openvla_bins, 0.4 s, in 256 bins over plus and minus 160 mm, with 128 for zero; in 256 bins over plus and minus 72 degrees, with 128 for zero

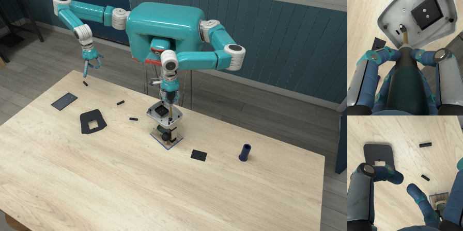R -452 -273 1313, 1 67 74, 96 21 -21, 12, tips 0 -12 111, 96 0 109, 0 13 112, -95 0 109. L -13 -82 1099, 2 66 75, -80 -44 41, 22, tips 0 20 122, 17 0 122, 0 -16 123, -18 0 123. Base. Camera 1079, -1 -67 -74

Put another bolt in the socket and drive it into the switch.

128 128 128 128 128 128 24 128 128 128 128 128 128 128 128 128 128 128 128 128 130 130 128 128 128 16 128 128 128 128 128 128 128 128 128 128 128 128 128 128 128
